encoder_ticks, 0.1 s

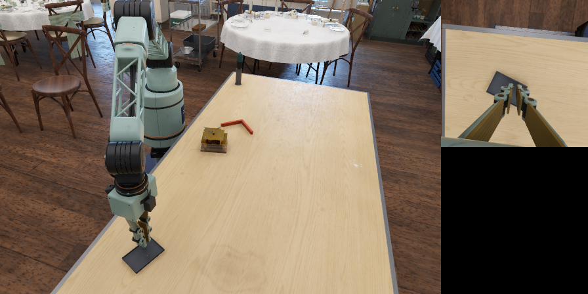R joints 90 58 68 0 55 117, 29 -979 53, -1 1 -100, 45 89 0, 11. Torso joints 50. Base. Camera 211 -1591 867, 8 80 -59, 100 -9 2
3071,2704,2819,2048,2670,3379,11,50,0,0,2048

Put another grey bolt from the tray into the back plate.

3076,2700,2831,2049,2663,3539,11,50,0,0,2048
